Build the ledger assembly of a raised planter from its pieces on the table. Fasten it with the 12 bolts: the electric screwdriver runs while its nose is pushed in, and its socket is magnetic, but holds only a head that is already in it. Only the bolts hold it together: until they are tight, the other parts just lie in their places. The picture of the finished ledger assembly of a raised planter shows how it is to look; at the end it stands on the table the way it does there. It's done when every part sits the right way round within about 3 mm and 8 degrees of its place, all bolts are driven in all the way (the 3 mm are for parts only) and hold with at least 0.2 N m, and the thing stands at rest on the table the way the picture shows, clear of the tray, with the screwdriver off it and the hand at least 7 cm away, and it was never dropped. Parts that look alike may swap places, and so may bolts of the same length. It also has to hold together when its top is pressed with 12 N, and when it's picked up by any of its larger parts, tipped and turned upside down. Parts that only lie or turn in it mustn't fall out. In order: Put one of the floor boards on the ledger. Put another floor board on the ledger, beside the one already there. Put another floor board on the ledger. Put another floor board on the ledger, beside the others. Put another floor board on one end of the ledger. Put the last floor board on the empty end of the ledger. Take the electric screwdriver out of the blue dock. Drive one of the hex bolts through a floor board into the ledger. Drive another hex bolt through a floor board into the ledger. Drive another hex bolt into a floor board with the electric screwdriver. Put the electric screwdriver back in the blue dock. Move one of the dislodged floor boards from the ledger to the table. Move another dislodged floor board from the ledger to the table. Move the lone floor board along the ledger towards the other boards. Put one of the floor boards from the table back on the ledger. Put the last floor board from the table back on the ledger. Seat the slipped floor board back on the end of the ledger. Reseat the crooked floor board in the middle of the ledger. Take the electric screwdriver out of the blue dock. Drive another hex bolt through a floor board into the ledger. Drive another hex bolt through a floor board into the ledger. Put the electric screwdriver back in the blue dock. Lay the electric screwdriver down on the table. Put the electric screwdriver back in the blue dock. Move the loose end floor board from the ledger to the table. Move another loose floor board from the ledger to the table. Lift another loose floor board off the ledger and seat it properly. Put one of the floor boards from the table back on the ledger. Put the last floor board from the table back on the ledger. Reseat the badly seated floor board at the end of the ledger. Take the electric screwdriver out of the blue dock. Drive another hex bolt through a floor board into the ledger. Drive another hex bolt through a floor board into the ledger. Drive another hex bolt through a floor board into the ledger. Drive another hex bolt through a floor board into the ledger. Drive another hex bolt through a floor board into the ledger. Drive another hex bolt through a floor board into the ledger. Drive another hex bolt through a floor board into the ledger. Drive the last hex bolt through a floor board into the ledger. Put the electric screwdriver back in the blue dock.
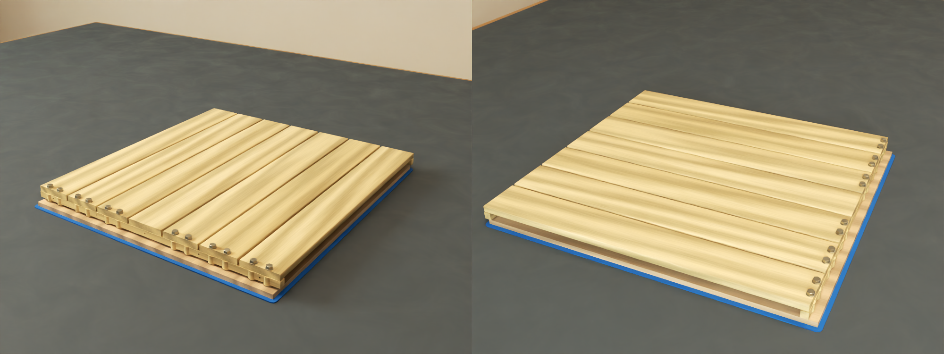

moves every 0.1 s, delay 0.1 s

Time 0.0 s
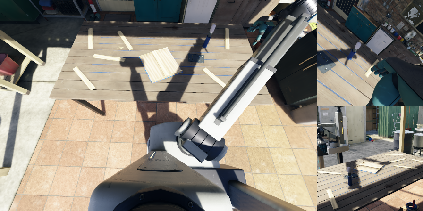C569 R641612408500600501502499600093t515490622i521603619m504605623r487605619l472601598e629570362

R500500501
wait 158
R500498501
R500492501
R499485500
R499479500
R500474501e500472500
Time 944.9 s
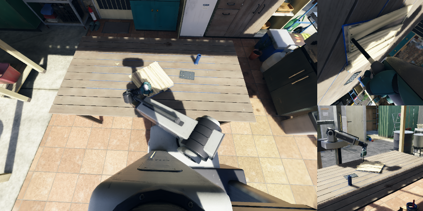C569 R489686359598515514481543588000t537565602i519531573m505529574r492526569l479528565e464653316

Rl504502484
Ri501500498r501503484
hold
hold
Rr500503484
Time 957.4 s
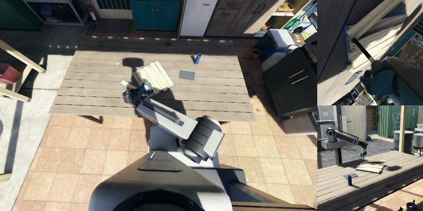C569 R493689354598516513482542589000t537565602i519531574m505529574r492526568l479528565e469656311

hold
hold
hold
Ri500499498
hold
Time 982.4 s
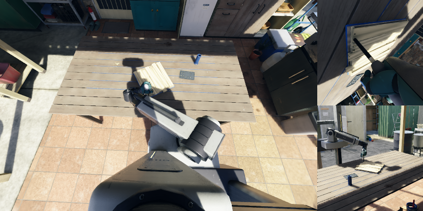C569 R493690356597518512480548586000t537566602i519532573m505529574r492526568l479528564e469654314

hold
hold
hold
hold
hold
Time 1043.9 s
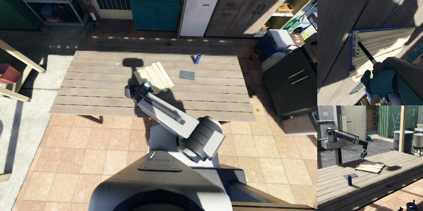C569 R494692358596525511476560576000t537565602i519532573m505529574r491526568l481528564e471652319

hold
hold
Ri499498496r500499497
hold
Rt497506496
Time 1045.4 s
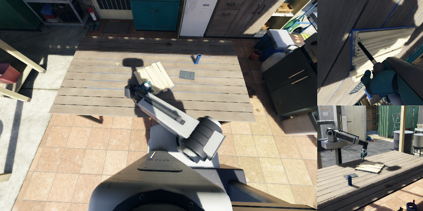C569 R494692358596525511476561576000t537565601i519531573m505529574r492526568l481528564e471652319

hold
hold
Ri500498496
hold
Rr500501497
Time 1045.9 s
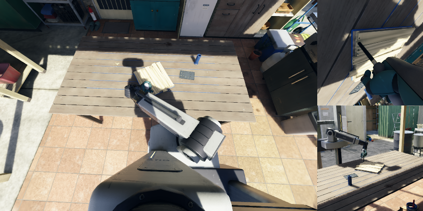C569 R494692358596525511476561576000t537565601i519531574m505529574r492526568l481528564e471652319

hold
R505502505497504501500
hold
R505503506497504501500t498507496
R505503506496504501500
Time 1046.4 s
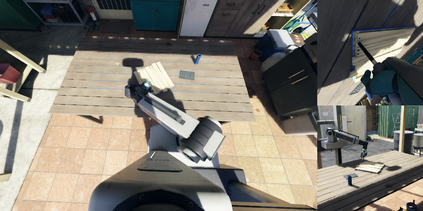C569 R494693358596525511475561576000t537565601i519531574m505529574r492526568l481528564e471651320

hold
Rr500500498
hold
R505503505497504501500i499499496
Rr500499498
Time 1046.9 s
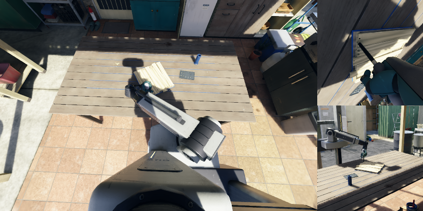C569 R494693358596526511475561575000t538565601i519531574m505529574r492526568l481528564e472651320

hold
hold
hold
hold
hold
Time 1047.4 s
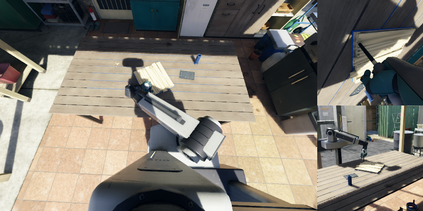C569 R494693358596526511474561575000t538565601i519532573m505529574r492526568l481528564e472651320

R505502506496504500500t497507496
R505503506496504501500r500500498
R505503506496504501500i500498496
R506503506496504501500
hold
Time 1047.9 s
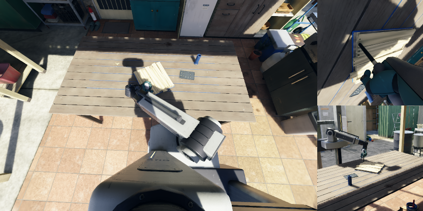C569 R494693358596527511474562574000t538566601i519532573m505529574r492526568l481528564e472651320

Rt496507496
R505502505
R505502505496505500500
hold
hold
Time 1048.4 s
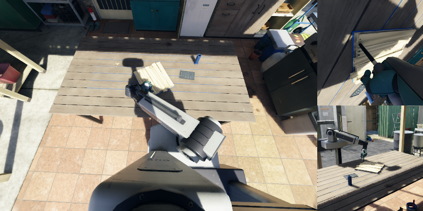C569 R494693358596527511474563573000t537566601i519532573m505529574r492526568l481528564e472651320

hold
hold
Rr500501499
hold
hold
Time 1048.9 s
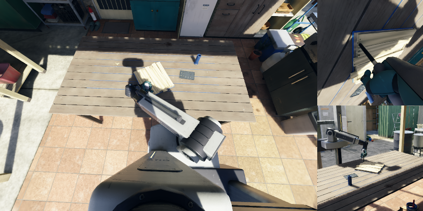C569 R494693358596527511474563573000t537566601i519532573m505529574r492526568l481528564e472651320

Ri500498496
hold
hold
Rr499500499
hold
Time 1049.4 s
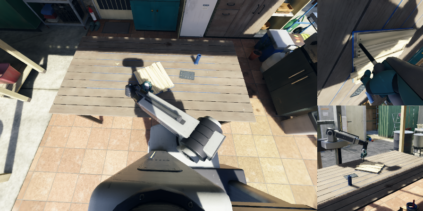C569 R494693358596527511474563573000t537566601i519531574m505529574r492527568l481528564e472651320

Rr499499499
Rr500499500
hold
hold
hold
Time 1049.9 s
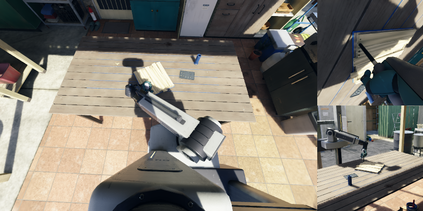C569 R494693358596527511474563573000t537566601i519531574m505529574r492526569l481528564e472651320

hold
hold
hold
hold
hold
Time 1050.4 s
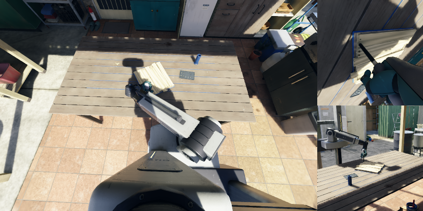C569 R494693358596527511474563573000t537566601i519531574m505529574r492526569l481528564e472651320

Rt497507496
hold
hold
hold
hold
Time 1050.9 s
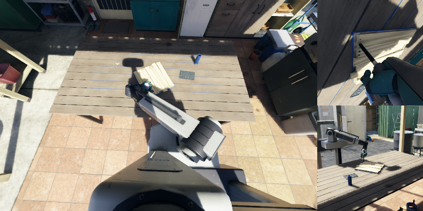C569 R494693358596527511474563573000t537566601i519531574m505529574r492526569l481528564e472651320

hold
hold
hold
hold
hold
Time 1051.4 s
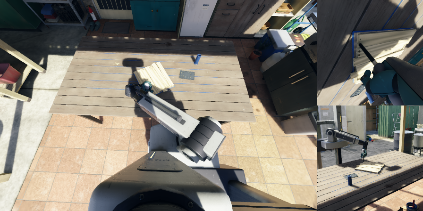C569 R494693358596527511474563573000t537566601i519531574m505529574r492526569l481528564e472651320

hold
hold
hold
hold
hold
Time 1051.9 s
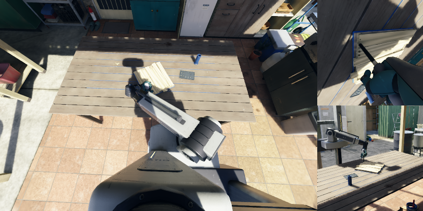C569 R494693358596527511474563573000t537566601i519531574m505529574r492526569l481528564e472651320

hold
hold
hold
hold
hold
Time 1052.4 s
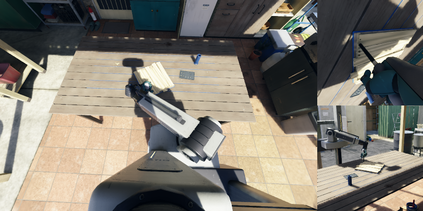C569 R494694358596527511474563573000t537566601i519531574m505529574r492526569l481528564e472651320

R506503507
hold
R506503508
hold
hold
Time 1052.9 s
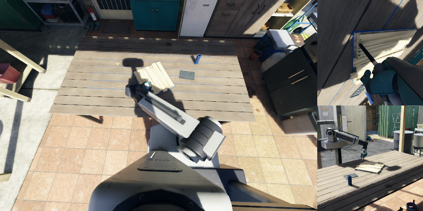C569 R494694359595528511473563573000t537566601i519531573m505529574r492526569l481528564e472651321

hold
hold
hold
hold
hold
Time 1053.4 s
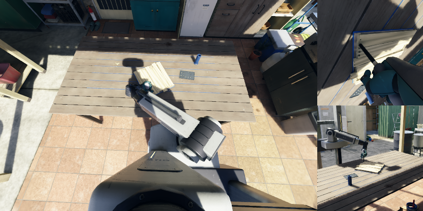C569 R494694359595528511473563573000t537566601i519531573m505529574r492526569l481528564e473651321

hold
hold
hold
Ri499499497
R506502507
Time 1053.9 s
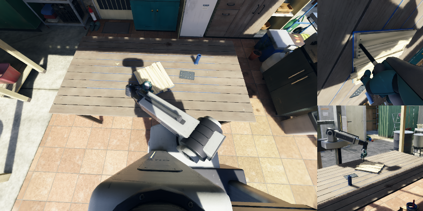C569 R494694359595528511473563573000t537566601i519531573m505529574r492526569l481528564e472651321

R506502508
R507503508
R507503508
Rt497506497i500498497
R507503507
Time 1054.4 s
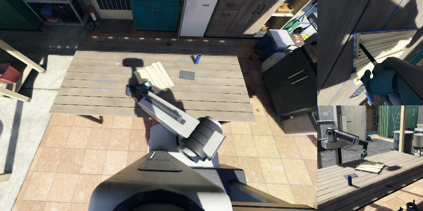C569 R494694359595528511473563573000t537566601i519532573m505529574r492526569l481528564e473651321

hold
hold
hold
hold
hold
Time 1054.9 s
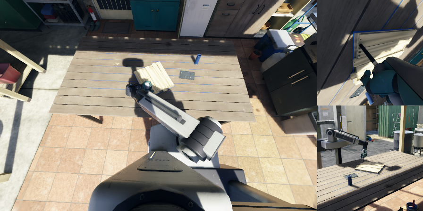C569 R494694359595528511473563573000t537565602i519531574m505529574r492526569l481528564e473651321

hold
Ri501499497
hold
hold
hold
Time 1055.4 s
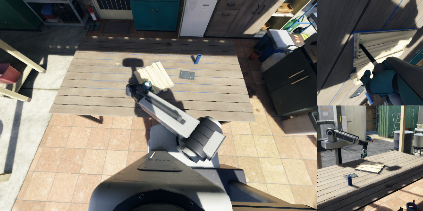C569 R494694359595528511473563573000t537565602i519532573m505529574r492526569l481528564e473651321

hold
hold
Ri500498497
hold
hold
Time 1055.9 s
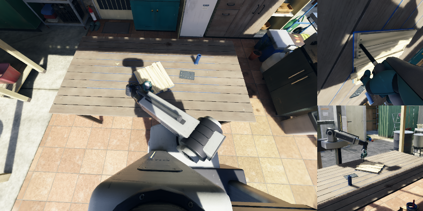C569 R494694359595528511473563573000t537565602i519531573m505529574r492526569l481528564e473651321

hold
hold
hold
Ri499499497
hold
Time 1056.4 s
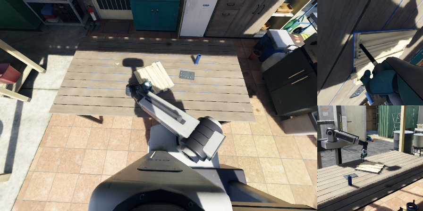C569 R494694359595528511473563573000t537565602i519531574m505529574r492526569l481528564e473651321

hold
hold
hold
hold
hold
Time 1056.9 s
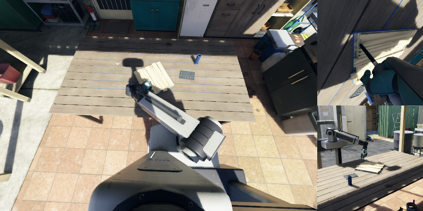C569 R494694359595528511473563573000t537565602i519531573m505529574r492526569l481528564e473651321

R506502507i500499497
hold
hold
hold
Rt496506497i501498498
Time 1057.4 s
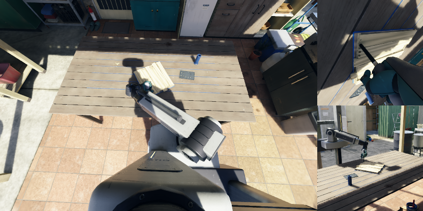C569 R494694359595528511473563573000t537565602i519532573m505529574r492526569l481528564e473651321

hold
hold
hold
hold
Ri500499497
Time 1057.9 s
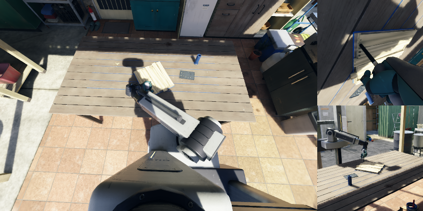C569 R494694359595528511473563573000t537565602i519531574m505529574r492526569l481528564e473651321

hold
hold
hold
hold
Rt497506496
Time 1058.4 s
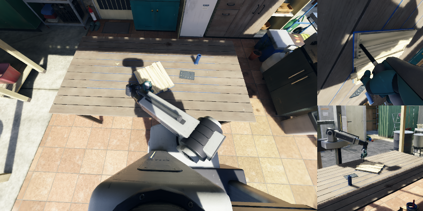C569 R494694359595528511473563573000t537565602i519531573m505529574r492526569l481528564e473651321

R507503508
hold
R507503508t497506497
hold
hold
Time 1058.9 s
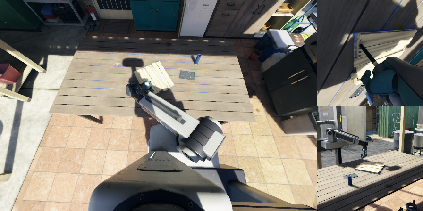C569 R495694360595528511473563573000t537565601i519531573m505529574r492526569l481528564e473652322

hold
Ri499499498
hold
hold
hold
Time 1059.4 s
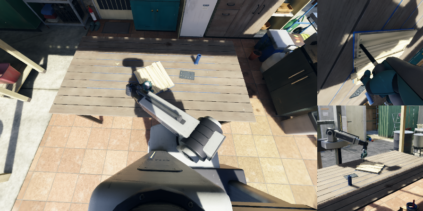C569 R495694360595528511473563573000t537565602i519531573m505529574r492526569l481528564e473652322

hold
Ri500499498
hold
R507503508
Ri501499498
